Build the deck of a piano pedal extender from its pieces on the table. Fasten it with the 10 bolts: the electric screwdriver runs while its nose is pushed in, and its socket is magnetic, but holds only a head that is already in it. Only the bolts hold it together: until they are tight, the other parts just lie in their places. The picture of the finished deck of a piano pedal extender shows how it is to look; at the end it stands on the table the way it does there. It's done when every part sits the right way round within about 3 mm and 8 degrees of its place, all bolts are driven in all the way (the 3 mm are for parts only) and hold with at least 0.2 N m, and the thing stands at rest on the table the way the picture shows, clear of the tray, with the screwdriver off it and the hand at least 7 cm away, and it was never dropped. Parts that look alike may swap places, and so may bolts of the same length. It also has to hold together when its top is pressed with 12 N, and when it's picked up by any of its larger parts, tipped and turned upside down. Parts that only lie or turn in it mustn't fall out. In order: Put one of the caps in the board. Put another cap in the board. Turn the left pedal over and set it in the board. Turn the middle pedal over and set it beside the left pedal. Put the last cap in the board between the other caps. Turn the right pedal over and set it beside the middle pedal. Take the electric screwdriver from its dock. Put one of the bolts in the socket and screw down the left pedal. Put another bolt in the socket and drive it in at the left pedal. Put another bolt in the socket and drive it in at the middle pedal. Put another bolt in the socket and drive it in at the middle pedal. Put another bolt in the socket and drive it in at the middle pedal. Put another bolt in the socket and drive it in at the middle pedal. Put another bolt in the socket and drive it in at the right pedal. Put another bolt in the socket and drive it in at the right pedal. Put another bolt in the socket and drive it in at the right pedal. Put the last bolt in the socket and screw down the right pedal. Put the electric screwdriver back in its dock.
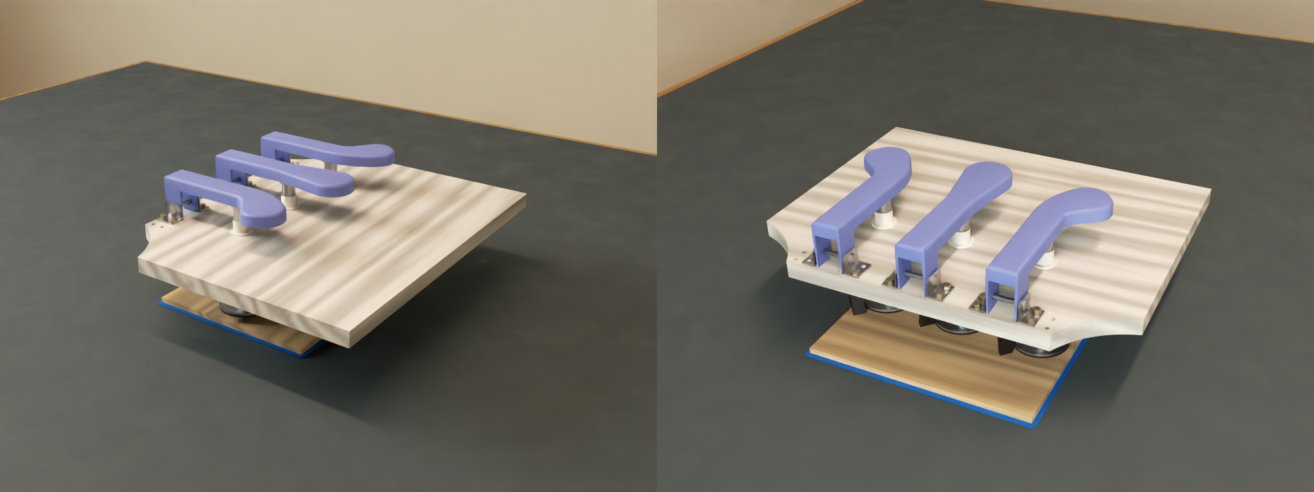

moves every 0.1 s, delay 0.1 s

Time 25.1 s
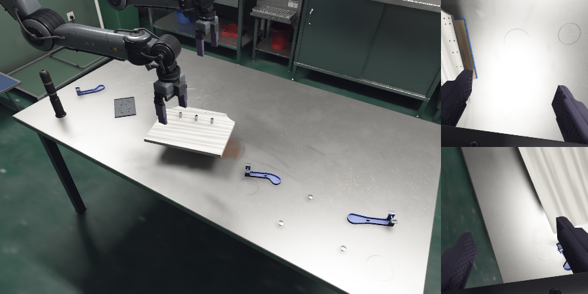C542 R461654458501600499554500584094e372594478 L484652567500600499553500585094e398605590

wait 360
B503500500
B509500500
B516499500
B523498500
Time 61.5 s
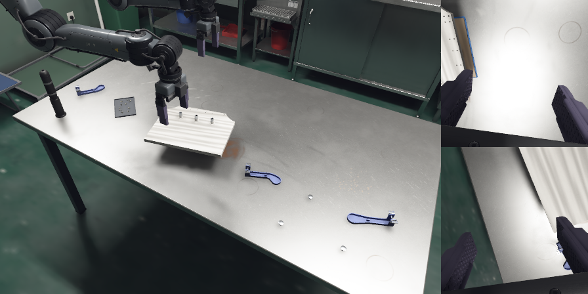C542 R464654456501600499554500584094e375594476 L487652565500600499553500585094e401605588

B529498500
B534498500
B539498500
B545498500
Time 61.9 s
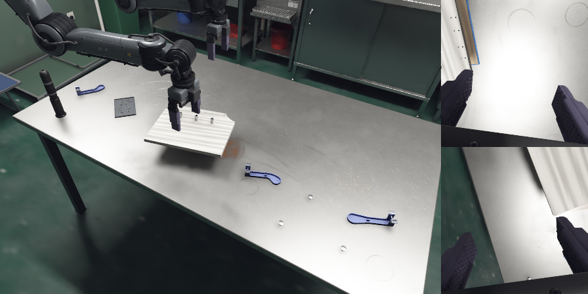C542 R476654448501600499554500584094e387594467 L499652556500600499553500585094e413605580

B550498500
B555497500
B558496500
B562496500
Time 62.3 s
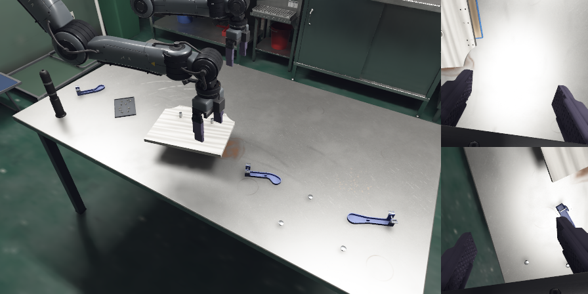C542 R496654434501600499554500584094e407594454 L519652543500600499553500585094e433605566

B565497500
B568497499
B569496499
B570496500
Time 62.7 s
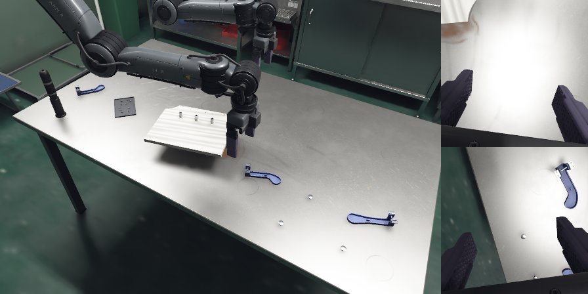C542 R517654419501600499554500584094e425594442 L540652528500600499553500585094e451605554

B572496500
B572496500
B572496500
B570496500
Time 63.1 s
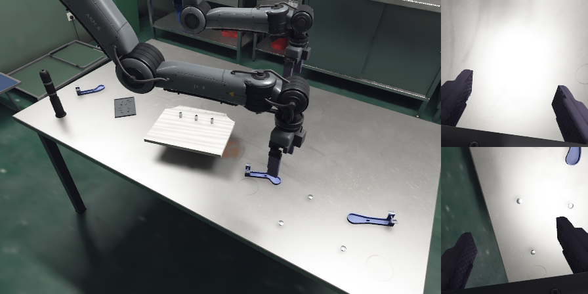C542 R547654399501600499554500584094e458594419 L569652508500600499553500585094e484605532

B569496500
B567497500
B564497500
B560497500
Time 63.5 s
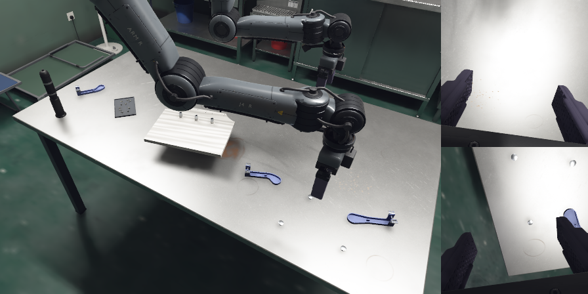C542 R572654382501600499554500584094e482594402 L594652491500600499553500585094e508605515

B557497500
B553497500
B548497500
B543497500
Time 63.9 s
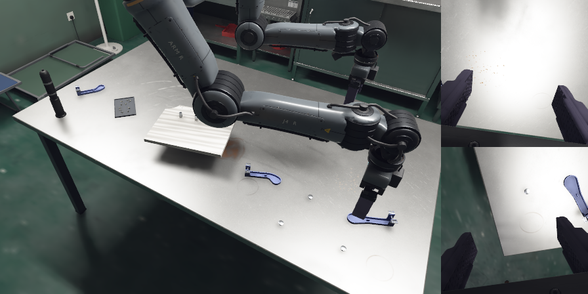C542 R589654370501600499554500584094e498594392 L612652479500600499553500585094e524605504

B538498500
B532498500
B526499500
B520499500
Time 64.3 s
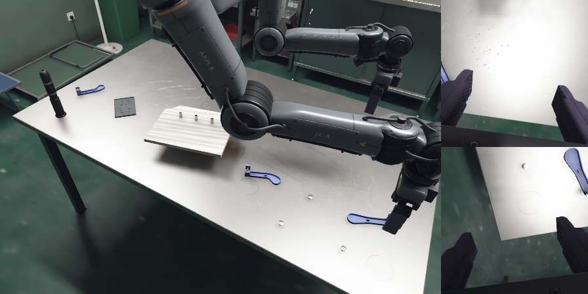C542 R603654360501600499554500584094e514594380 L626652469500600499553500585094e540605493

B513499499
B507500500
hold
hold
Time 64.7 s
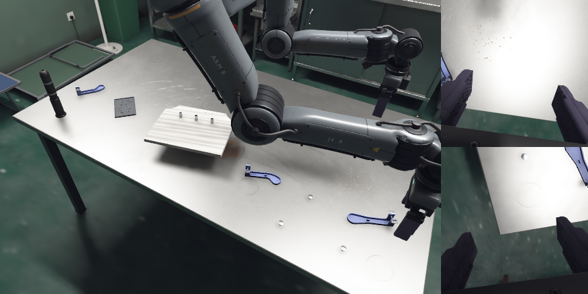C542 R606654358501600499554500584094e517594378 L629652467500600499553500585094e543605491

hold
hold
hold
hold
hold
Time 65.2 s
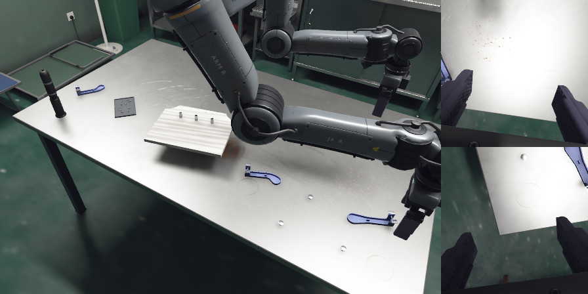C542 R606654358501600499554500584094e517594378 L629652467500600499553500585094e543605491

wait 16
R500500500500500500466
R494505505500495500500
R484513512500487500500
R474521518500480500500
R470524522500477500500
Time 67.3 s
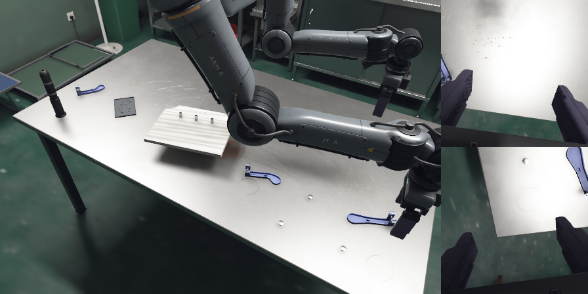C542 R602658362501600499542500591078e510598380 L629652467500600499553500585094e543605491

R469525523500475500500
R468526523500474500500
R468526524500474500500
R468526525501475500500
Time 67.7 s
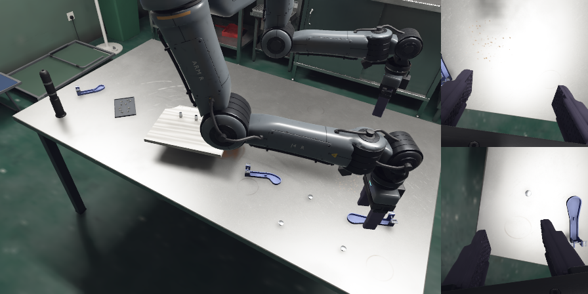C542 R590667371501600499510501600060e500602382 L629652467500600499553500585094e543605491

R469526524501475500500
R469526524500474500500
R468526523500474500500
R468525523500475500500
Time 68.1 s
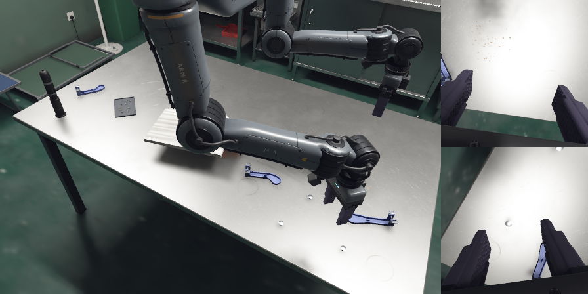C542 R575680384501600500466501594060e485605381 L629652467500600499553500585094e543605491

R469525523500475500500
R469525524501474500500
R469525523501474500500
R469526523500475500500
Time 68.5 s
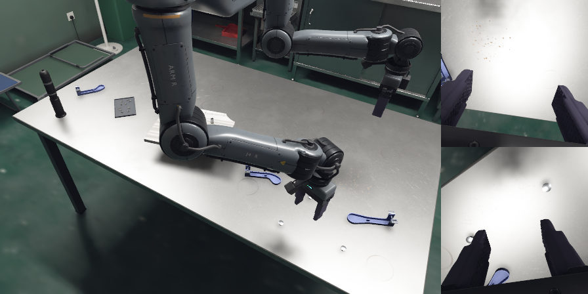C542 R561691395501600501432500573060e478604376 L629652467500600499553500585094e543605491

R474531519500480500500
R482538513500486500500
R490538507500491500500
R497531503
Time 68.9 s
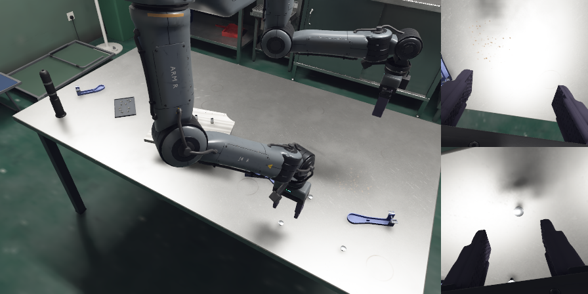C542 R551707402501600500415501552060e481604373 L629652467500600499553500585094e543605491

R500520501
R500508500
hold
hold
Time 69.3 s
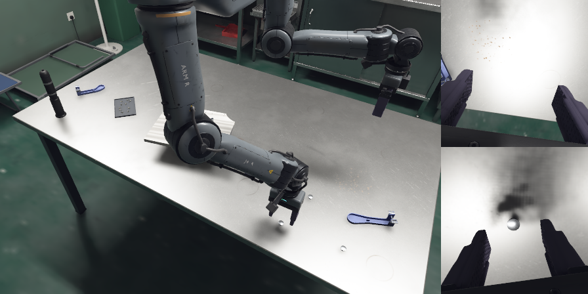C542 R551714403501600501414501551060e484604374 L629652467500600499553500585094e543605491

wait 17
R500500500500500500471
R501506500
R502512501
R502513502
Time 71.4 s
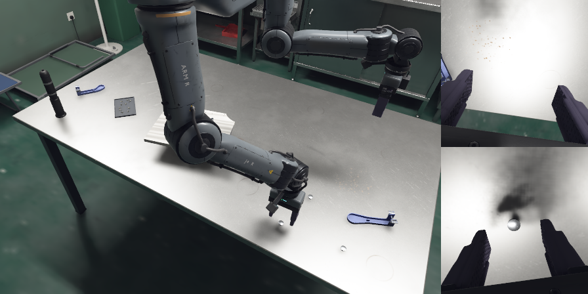C542 R551715403501600500414501551060e485604375 L629652467500600499553500585094e543605491

R500511501
R500509500
R501508500
R501505500
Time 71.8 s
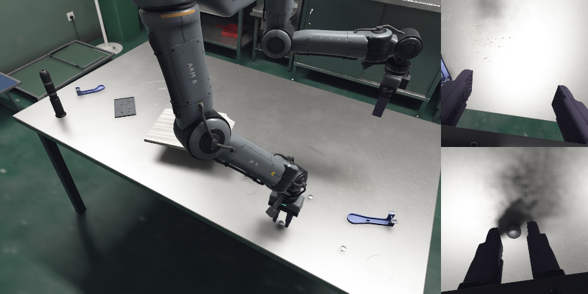C542 R551720403501600501414501551031e490603378 L629652467500600499553500585094e543605491

hold
R499500500
hold
hold
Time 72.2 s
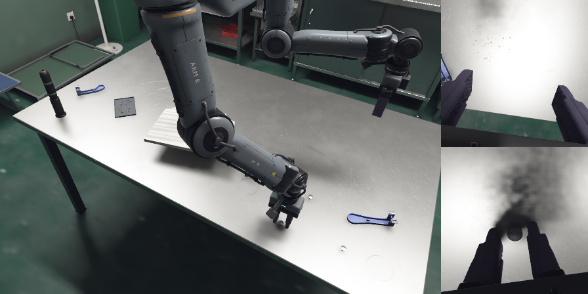C542 R551721403501600501414501551031e491603378 L629652467500600499553500585094e543605491

hold
hold
R500500500500500500469
hold
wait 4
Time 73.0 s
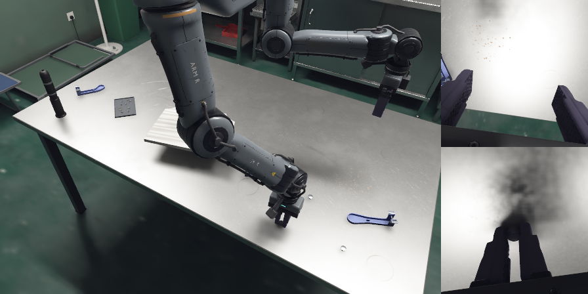C542 R551721403501600501414501551016e491603378 L629652467500600499553500585094e543605491

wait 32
L500500500500500500466
R500490501 L493506495500505500500
R500474501 L484514488500512500500
R499462499 L476522483500518500500
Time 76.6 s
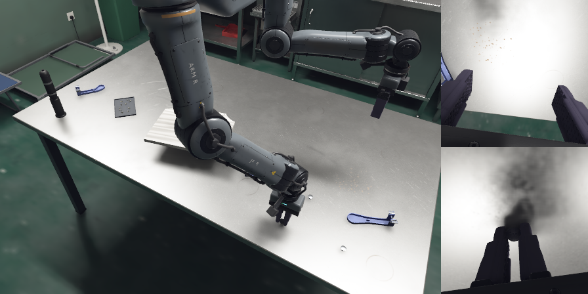C542 R552718404501600501414501551016e489604377 L627654466500600499557500582094e542605491

R500456499 L473526480500521500500
R501453500 L472527478500522500500
R499452500 L472527478500523500500
R499453496500500501500 L471527478499523500500
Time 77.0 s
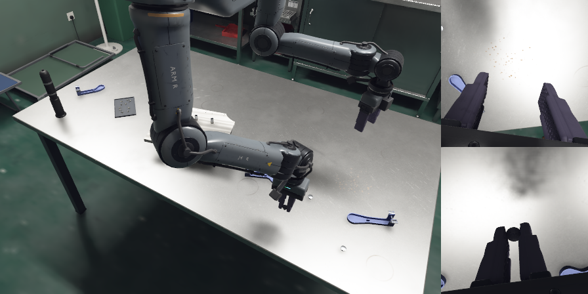C542 R551698404502600501414501551016e477604372 L615665457500600500580500560060e535605494

R499456489 L470527478499523500500
R497467475 L470527478500523500500
R495480463 L471527478500522500500
R494491455 L471527478499522500500
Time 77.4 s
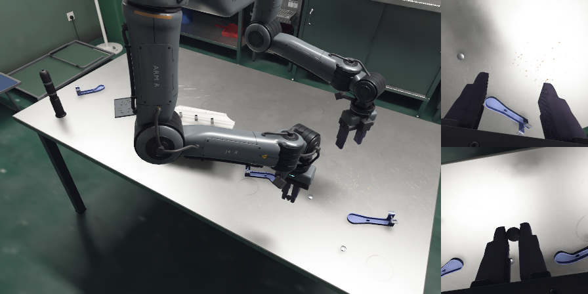C542 R550681396501600501414500551016e468604374 L602677448500600500596500528060e532605499

R494497453 L471527478499523500500
R495499452 L471528478500523500500
R495499452 L471527477500522500500
R495499452 L471527477500522500500
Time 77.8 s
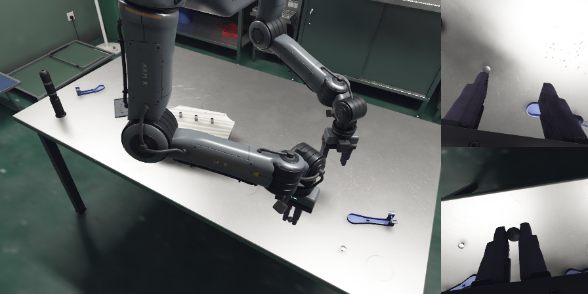C542 R548680373501600501414500551016e463603375 L588691438500600500599500489060e538604504

R495500453 L472528478499522501500
R496500452 L479532482499518501500
R496500451 L485537487499512500500
R495500452 L492535494500506500500
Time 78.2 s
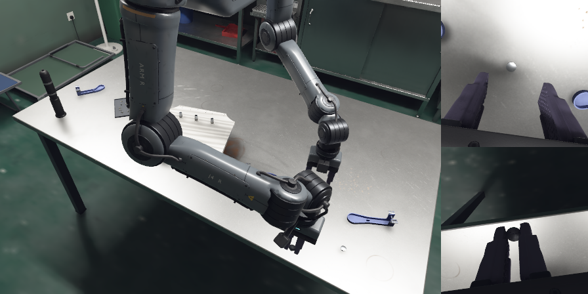C542 R546680354501600501414500551016e465603372 L579703430499600500594501465060e544605500

R494500453 L497529499
R495500458e508497486 L500518500
R496500466
R498500481
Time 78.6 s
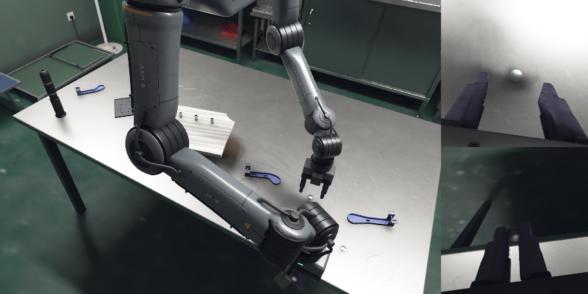C542 R543680333501600501414500551016e469602364 L577714429499600500592501462060e549605493

R499500492
L500500501
hold
hold
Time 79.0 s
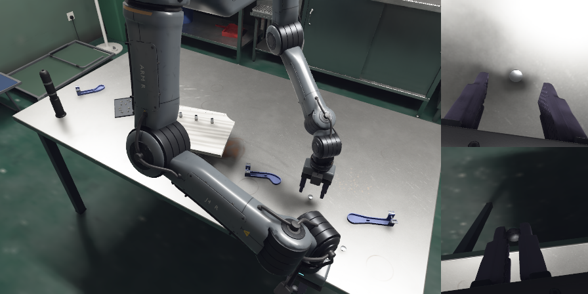C542 R543680331501600501414500551016e469601363 L577714430499600500592501462060e548605493

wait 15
L500500500500500500471
L500505500
L501512500
L501513499
L500511500
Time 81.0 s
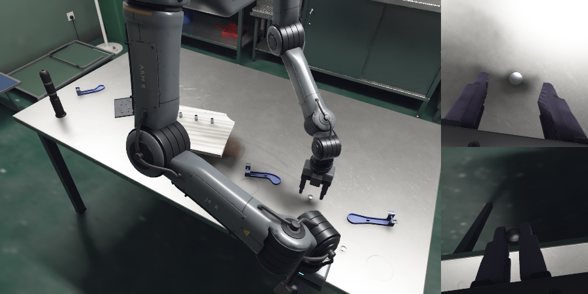C542 R543680331501600501414500551016e469601363 L578717430499600500592501462046e550605490

L500509500
L500509500
L500506499
L500502500
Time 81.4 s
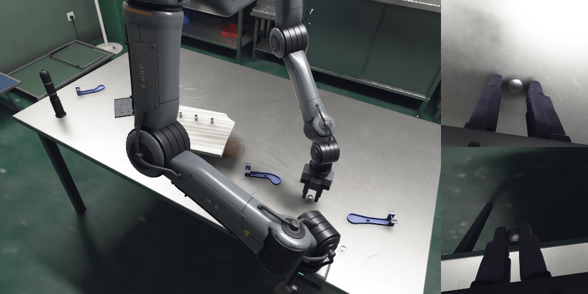C542 R543680331501600501414500551016e469601363 L578721430499600500592501462031e551604487

hold
L500500501
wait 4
L500500500500500500469
hold
hold
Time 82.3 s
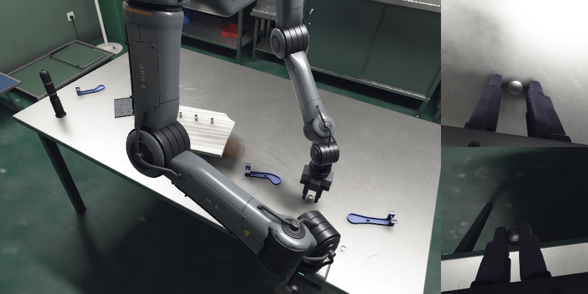C542 R543680331501600501414500551016e469601363 L578722430499600500592501462031e551604487

hold
hold
hold
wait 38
L500495500
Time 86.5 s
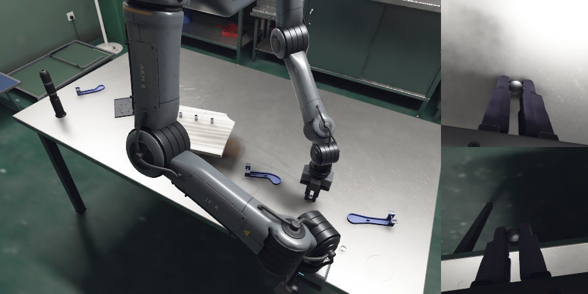C542 R543680331501600501414500551016e469601363 L578722430499600500592501462015e551604487

L500483500
L500471501
L500462501
L501458500
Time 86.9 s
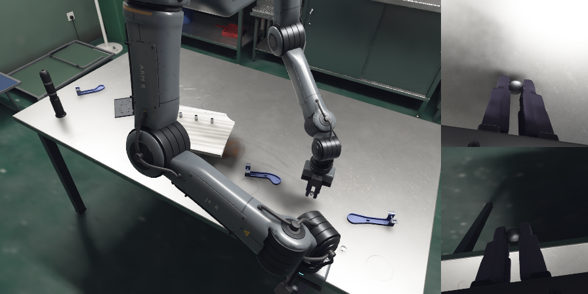C542 R543680331501600501414500551016e469602363 L578715430499600500592501462015e549605493

L501457500e484500520
L500457500
L499457500
L500459500
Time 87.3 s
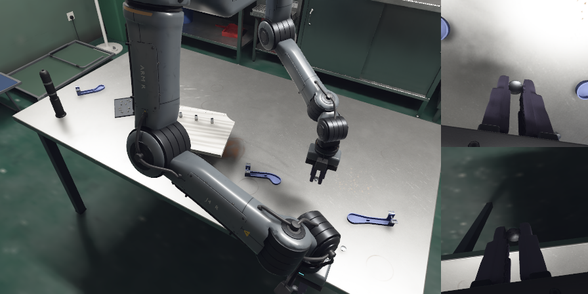C542 R543680331501600501414500551016e469602363 L578693430499600499592500462015e541604504

L500467500
L500477500
L500489499
hold
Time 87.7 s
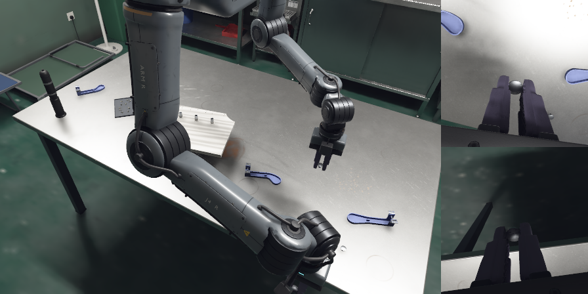C542 R543680331501600501414500551016e469602363 L578681430499600500592501462015e537604505

hold
L500500500
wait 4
B497501505
B491504514
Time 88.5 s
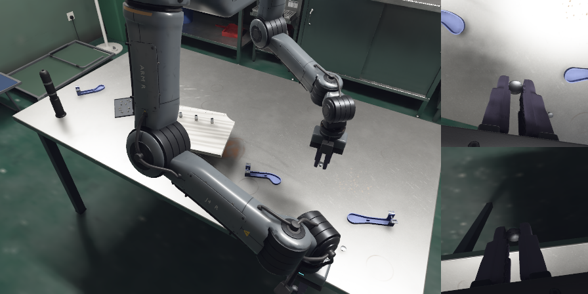C542 R543680331501600501414500551016e469602363 L578680430499600500592501462015e537604505

B483507524
B477510533
B471512542
B465514550
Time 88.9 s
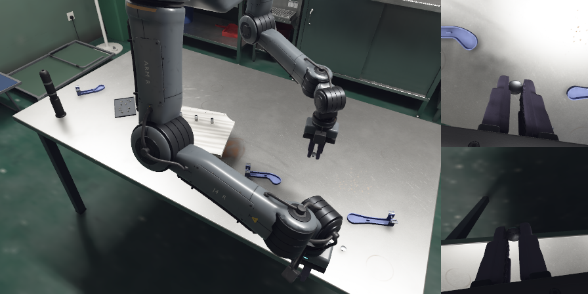C542 R547680342501600501410500543016e471602367 L573680443499600500595501470015e529604513

B460515557
B456516563
B453518569
B449519574
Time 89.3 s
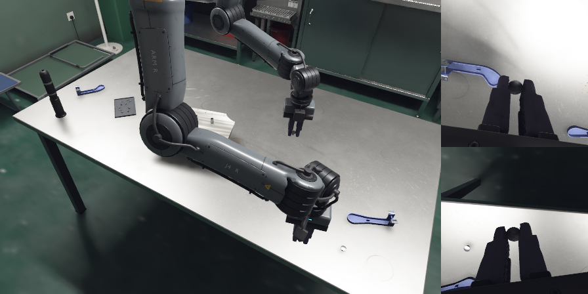C542 R552680368500600501404500526016e473602377 L560680472499600500599501487015e505604531

B447519577
B445520579
B445520579
B445520579
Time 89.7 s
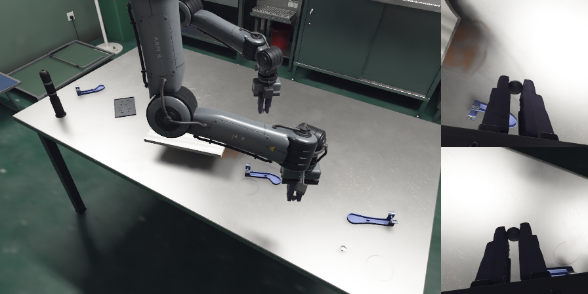C542 R552680406500600501400500500016e472602395 L531680508499600499599501514015e458604552

B446519577
B448519575
B451518571
B455517566
